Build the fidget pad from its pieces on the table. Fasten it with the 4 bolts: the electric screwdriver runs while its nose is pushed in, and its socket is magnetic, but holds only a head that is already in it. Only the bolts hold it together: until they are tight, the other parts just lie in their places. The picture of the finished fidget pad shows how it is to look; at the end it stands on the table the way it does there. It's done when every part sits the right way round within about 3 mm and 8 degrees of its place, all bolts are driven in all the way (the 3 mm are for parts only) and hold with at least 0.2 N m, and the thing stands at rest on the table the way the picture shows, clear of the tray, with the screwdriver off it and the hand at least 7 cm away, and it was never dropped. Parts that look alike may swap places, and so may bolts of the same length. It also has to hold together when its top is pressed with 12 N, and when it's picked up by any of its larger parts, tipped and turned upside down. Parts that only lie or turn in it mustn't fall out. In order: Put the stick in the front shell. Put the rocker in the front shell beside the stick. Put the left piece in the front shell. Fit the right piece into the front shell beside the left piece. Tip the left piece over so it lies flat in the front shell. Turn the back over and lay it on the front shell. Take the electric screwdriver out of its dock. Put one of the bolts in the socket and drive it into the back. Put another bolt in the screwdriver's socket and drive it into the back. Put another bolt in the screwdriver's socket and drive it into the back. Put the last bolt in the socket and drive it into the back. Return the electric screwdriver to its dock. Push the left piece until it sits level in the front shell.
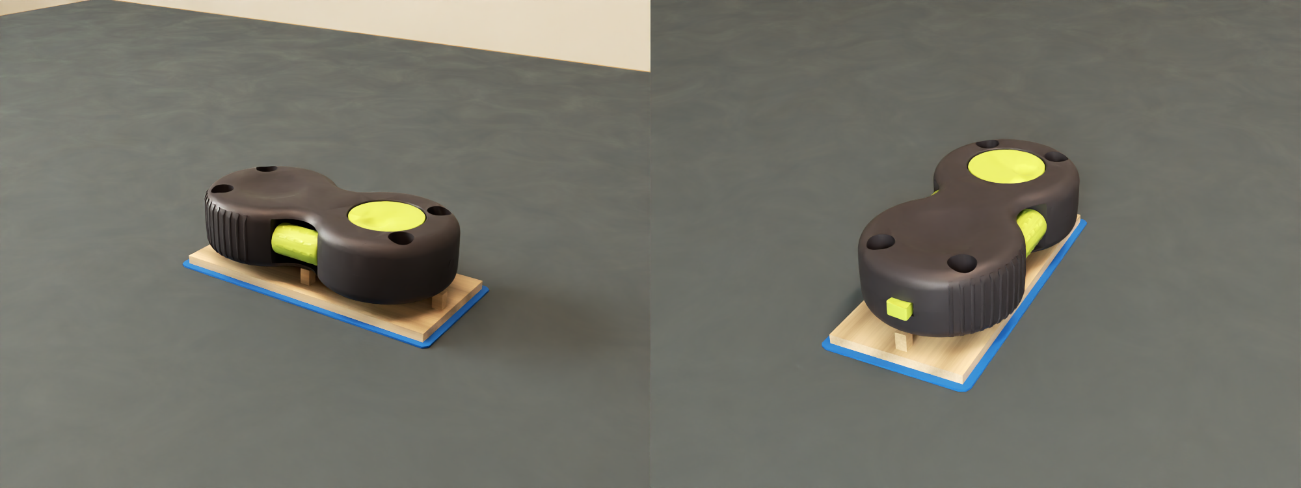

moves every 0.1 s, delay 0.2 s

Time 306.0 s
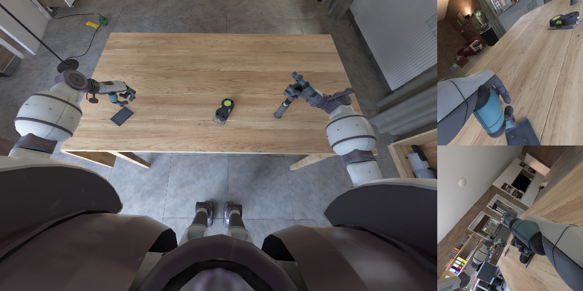C568 R579633362412494454454500589000t584617598i532557590m507555587e631626252 L375670383500600500439500421000t524456633i527427635m509445593e357607254

hold
hold
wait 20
Le491488500
L501500500e483476502
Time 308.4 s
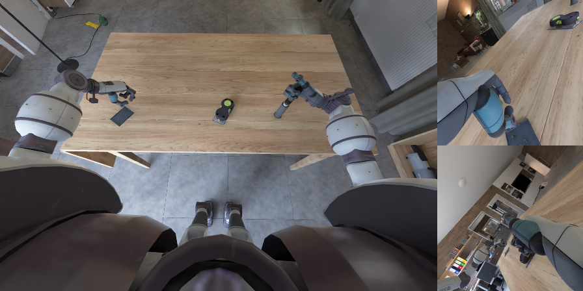C568 R579633362412494454454500589000t584617598i532557590m507555587e631626252 L375670384500600500439500421000t524456633i527427635m509445593e357607254

Le480470503
Le482470504
Le483471505
Le485472506
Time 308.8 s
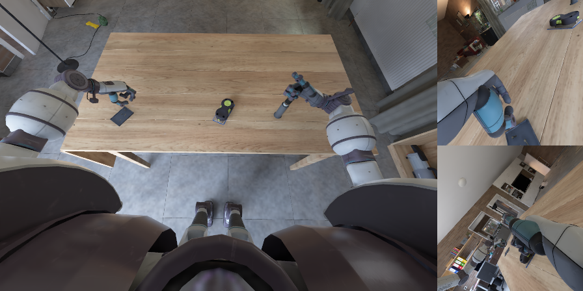C568 R579633362412494454453500589000t584617598i532557590m507555587e631626252 L375670384500600500439499421000t524456633i527427635m509445593e352600254

Le487474506
Le490476506
hold
hold
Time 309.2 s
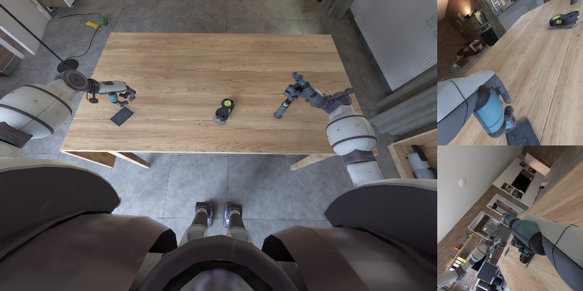C568 R579632361412494453453500588000t584617598i532557590m507555587e631626252 L375670383500600500439499421000t524456633i527427635m509445593e346588257

hold
hold
hold
hold
Rm500500496
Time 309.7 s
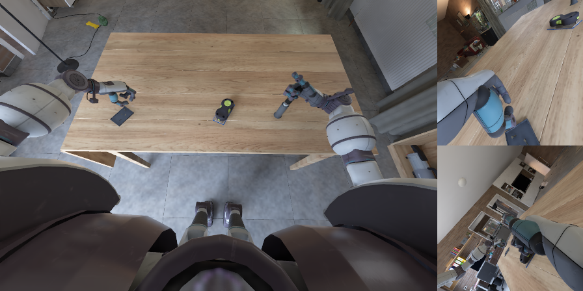C568 R579633362412494453453500588000t584617598i532557590m507555587e631626253 L375670384500600500439500421000t524456633i527427635m509445593e344585258

hold
hold
Ri500499496
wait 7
L500500499
R502500501 L498500499500502500500
R500499502 L495500498500505499500
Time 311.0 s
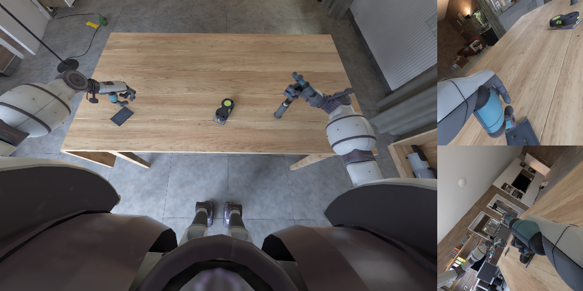C568 R579633362412494454453500589000t584617598i532556589m507554586e631626253 L375670384500600500439500421000t524456633i527427635m509445593e344585258

R498497503 L492502495499509499500
R496493504m500500496 L489504492498511498500
R494487505 L488506490497514498500
R494480505m500500496 L486507490497516498500
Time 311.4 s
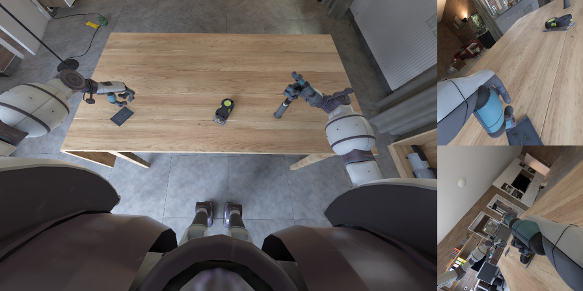C568 R578632362412494454454500589000t584617598i532556589m507554586e630626253 L373670382501600500434500425000t524456633i527427635m509445593e344585258

R494472505 L486508490497517497500
R495463504i500500496m500501496 L485509491497516497500
R496455500m500501496 L485510491497516498500
R496451498m500501496e515488497 L484511490497516498500
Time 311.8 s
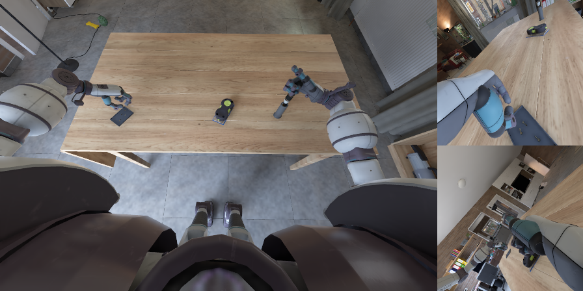C568 R575625364411494454454501589000t584617598i532555589m507552585e631625253 L368673378504600496419501441000t524456633i527427635m509445593e347589261

R494452498501500500500m500501496 L485511491497517498500
R489457500i501500496m500501496 L485512491497516498500
R477467501 L488512492497514498500
R466477502501501500500m501501496 L490511493497512499500
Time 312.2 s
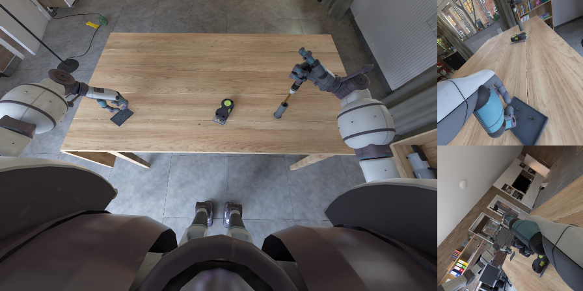C568 R574606364411495454454501589000t584617598i531555589m507552584e637620253 L362676374506599492408503461000t524456633i527427635m509445593e351592268

R456485501i500500496 L494507495498508499500
R451490500500502500500m500501495e490507504 L496504496499505500500
R447494499
R447495499500502500500i500500496
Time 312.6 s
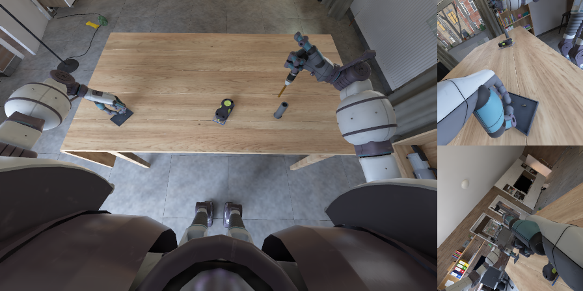C568 R561595364411495454454500589000t584617598i532554588m507551583e635621255 L358680371508599489403505477000t524456633i527427635m509445593e355594274

R448496499501502500500
R449495500
R449495501500502499500e488506511
R448496502500503499500i500500496
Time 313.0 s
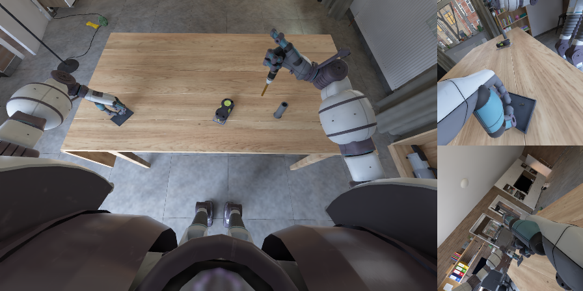C568 R540593364410494456456500590000t584617598i532554588m507551582e629625258 L358681371507599488402505479000t524456633i527427635m509445593e355595276

R447496502
R446496502
R446495503500502499500
R446495504500503499500e482504520
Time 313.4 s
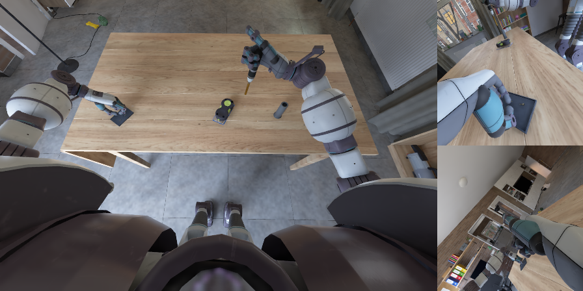C568 R518591365410494458457500591000t584617598i531553587m507551582e622628263 L357681371507599488402504479000t524456633i527427635m509445593e355595276

R446496503
R445498502501502499500
R445497503501502499500i501500496
R447495503
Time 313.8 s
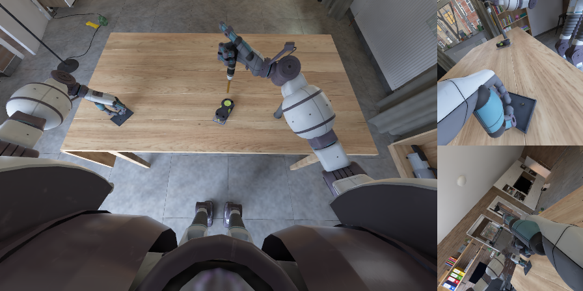C568 R496589366409494459459501591000t584617598i531553587m507551582e614631272 L358681371507599488402504479000t524456633i527427635m509445593e355595275

R452496502500502499500m500501496
R460498500e484499517
R473500500500502499500i500500496
R485500501m501501496 L500499500
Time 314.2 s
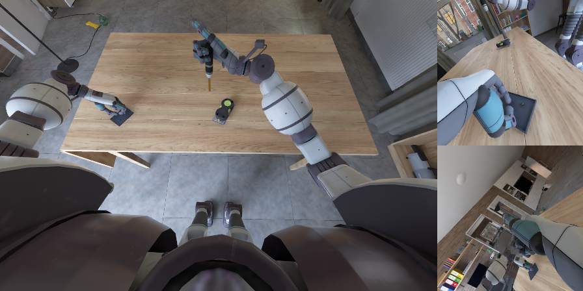C568 R475587366408494460460500592000t584617598i532553587m507550582e602632280 L358681371507599488402504479000t524456633i527427635m509445593e355594275

hold
hold
Ri500500496m500501495
hold
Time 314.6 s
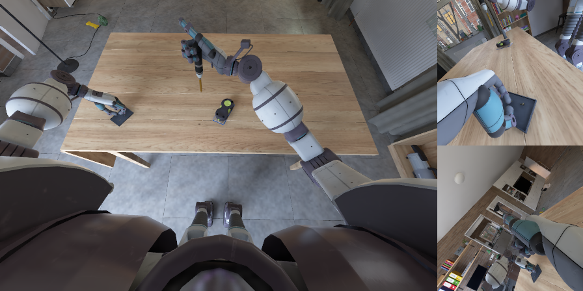C568 R467587366408494461461501592000t584617598i532553587m507550582e599632283 L357681371507599488402504479000t524456633i527427635m509445593e355594275

hold
hold
hold
hold
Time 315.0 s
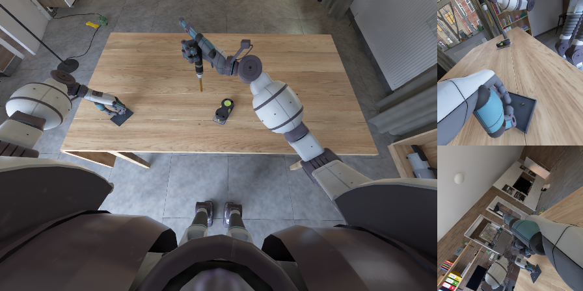C568 R467587367408494462462501592000t584617598i532553586m507550581e599632283 L357681371507599488402504479000t524456633i527427635m509445593e355594275

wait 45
L500500499500501500500
L501501496500503500500
L502503493500505500500
L503505488500507500500
L503506487499508500500
L502507488499507500500
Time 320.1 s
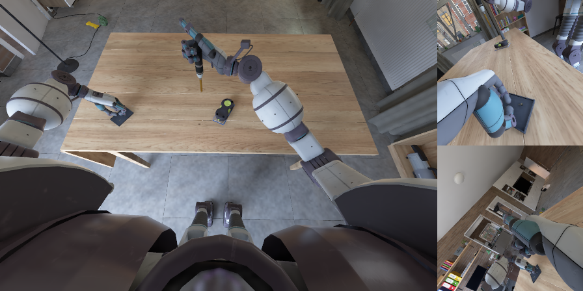C568 R467587367408494462462501592000t584617598i532553586m507550581e599632283 L358681369507599488402504483000t524456633i527427635m509445593e355595275

L501507492500505500500
L501506495
L501504498
hold
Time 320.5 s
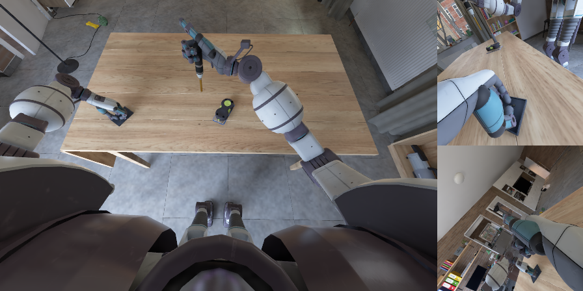C568 R467587367408494462462501592000t584617598i532553586m507550581e599632283 L359684365505599487400504492000t524456633i527427635m509445593e355595274

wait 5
L499501499
hold
hold
L499502500
Lt501501501e500498502
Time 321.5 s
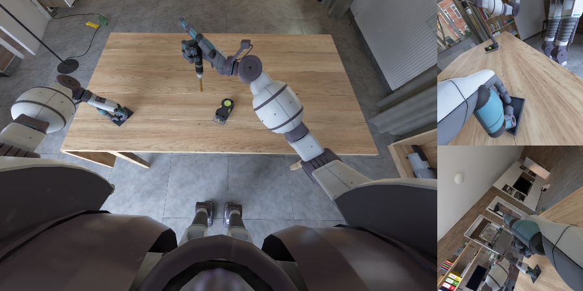C568 R467587367408494462462501592000t584617598i532553586m507550581e599632283 L359685364505599487400504493000t524456633i527427635m509445593e355596274

L500500500
hold
hold
Lt500502501
hold
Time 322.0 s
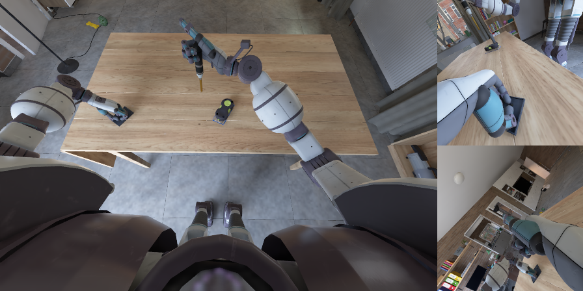C568 R467587367408494462462501592000t584617598i532553586m507550581e599632283 L359685364505599487400504493000t524456633i527427635m509445593e355595274

Lt500502502
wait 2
L500503499
L500504499t500498500i500502500
Lt500496500i501505500
hold
Lt500497500i501505500
Lt500497501i500504500
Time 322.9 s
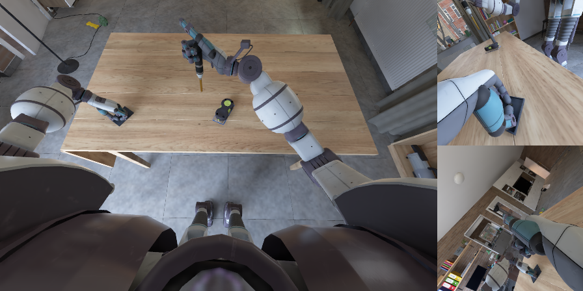C568 R467587367408494462462501592000t584617598i532553586m507550581e599632283 L358686364505599487400504493000t524454633i527429635m509445593e355595274

hold
Lt500497501
Lt500501500
Lt501498499i501504498m500500498
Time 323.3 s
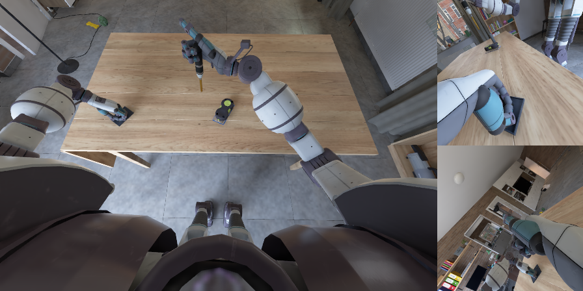C568 R467587367408494462462501592000t584617598i532553586m507550581e599632283 L358686364505599487400504493000t524451633i528434635m509445593e355595274

Lt501497498i501505497m500501496
L500502499i501504498
L500500499t500498499i500502499m500500496
L500498499m500500496
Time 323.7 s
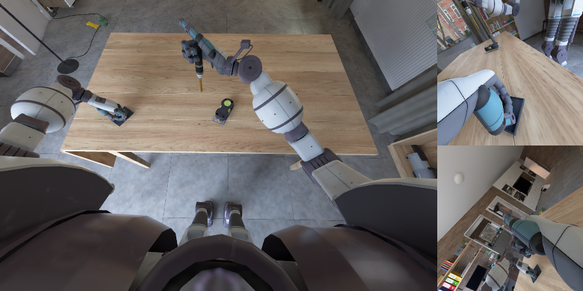C568 R467587367408494462462501592000t584617598i532553586m507550581e599632283 L358686364505599487400504493000t524451632i528435635m509446591e355595274

L500495500m500500496
L500493501m500500496
L500493501m500499497
L500495500
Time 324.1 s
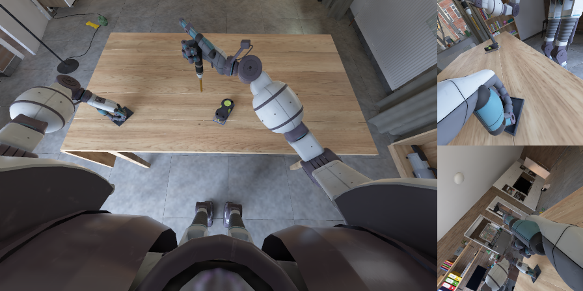C568 R467587367408494462462501592000t584617598i532553586m507550581e599632283 L359685364505599487400504493000t524451632i528435635m509446586e355595273

hold
hold
hold
hold
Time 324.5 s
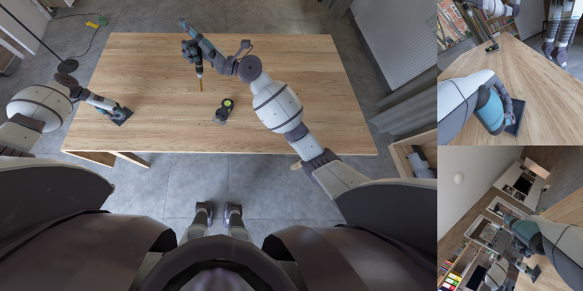C568 R467587367408494462462501592000t584617598i532553586m507550581e599632283 L359683364505599487400504493000t524451632i528435635m509445583e354594273

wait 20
L502499500499499499500
L507498501497498499500
L516495502494498499500
L527492503491497498500
L537490504487495497500
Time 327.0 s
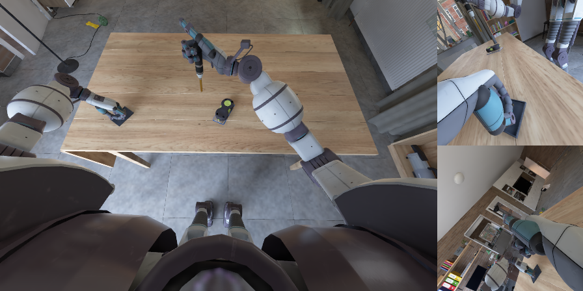C568 R467587367408494462462501592000t584617598i532553586m507550581e599632283 L360682364506599485401505491000t524451632i528435635m509445583e354594274

L545489506484493496500
L549489507483493495500
L551490508482493495500
L551490508482493495500
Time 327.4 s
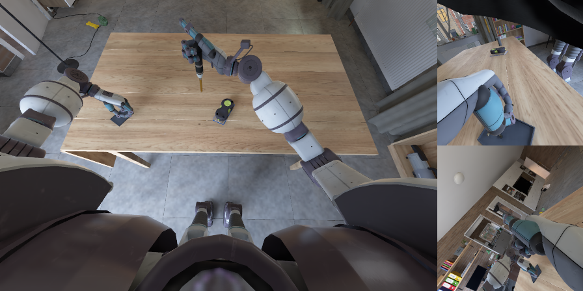C568 R467587367408494462462501592000t584617598i532553586m507550581e599632283 L374679365512595470402507484000t524451632i528435635m509445583e358597278

L552488508482493495500
L551487507482492496500
L551487507482492496500
L550487506482493495500e518509515
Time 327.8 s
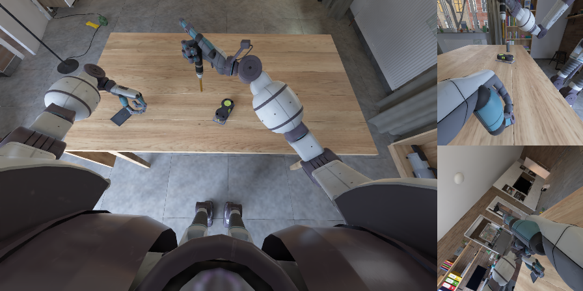C568 R467587367408494462462501592000t584617598i532553586m507550581e599632283 L398673368523581446405508470000t524451632i528435635m509445583e369603288

L549488505482493495500
L549489506482492495500
L550490507483492495500
L551491507483492495500
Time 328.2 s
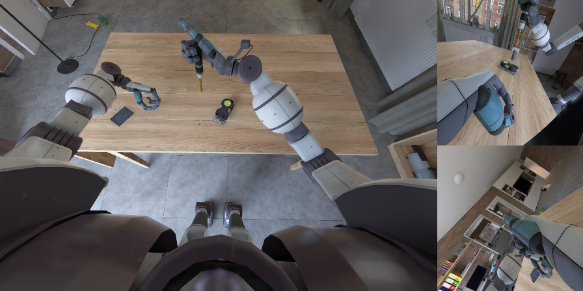C568 R467587366408494462462501592000t584617598i532553586m507550581e599632283 L416667369532566432408505461000t524451632i528435635m509445583e374606292

L551491506482492495500
L552491505482492495500
L551490505482493495500e520512504
L551489504482493495500
